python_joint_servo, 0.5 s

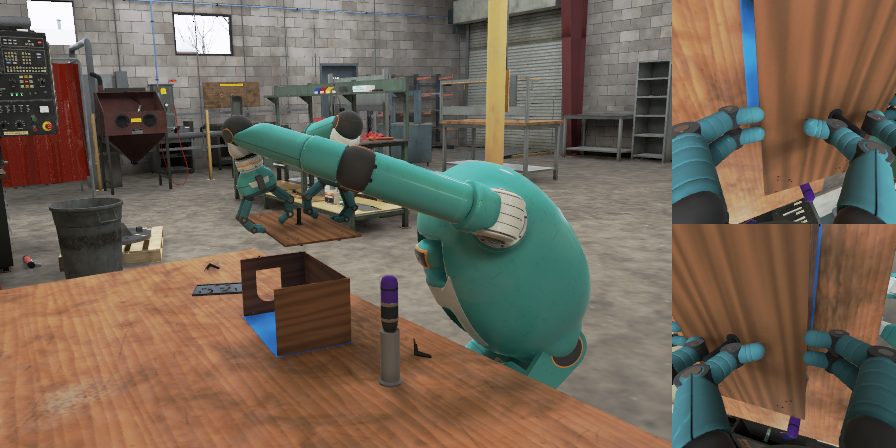R joints 136 50 -63 115 -79 98 85, 419 -8 1032, 29 6 -95, -93 -20 -30, 38, tips 0 -28 130, 12 27 131, -12 27 131. L joints 138 34 -81 49 -58 111 -117, 547 22 1032, -28 -6 -96, -94 -20 29, 38, tips 0 28 130, 12 -27 131, -12 -27 130. Torso joints 358. Base. Camera 696 1402 1319, -21 -96 -20, -98 22 -3
right.servo_j([2.372, 0.869, -1.103, 2.008, -1.372, 1.719, 1.492])
right.gripper.move(0.038)
right.move_thumb(0.000, -0.028, 0.130)
right.move_index(0.012, 0.027, 0.131)
right.move_middle(-0.012, 0.027, 0.131)
left.servo_j([2.406, 0.596, -1.415, 0.853, -1.010, 1.941, -2.041])
left.gripper.move(0.038)
left.move_thumb(0.000, 0.028, 0.130)
left.move_index(0.012, -0.027, 0.131)
left.move_middle(-0.012, -0.027, 0.130)
torso.move(0.358)
base.move(0.000, 0.000, 0.000)

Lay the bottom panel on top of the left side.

right.servo_j([2.372, 0.869, -1.104, 2.004, -1.376, 1.720, 1.490])
right.gripper.move(0.035)
right.move_thumb(0.000, -0.029, 0.130)
right.move_index(0.012, 0.024, 0.129)
right.move_middle(-0.012, 0.024, 0.130)
left.servo_j([2.407, 0.598, -1.414, 0.862, -1.007, 1.940, -2.037])
left.gripper.move(0.035)
left.move_index(0.012, -0.024, 0.130)
left.move_middle(-0.012, -0.025, 0.130)
base.move(0.004, -0.008, -0.005)
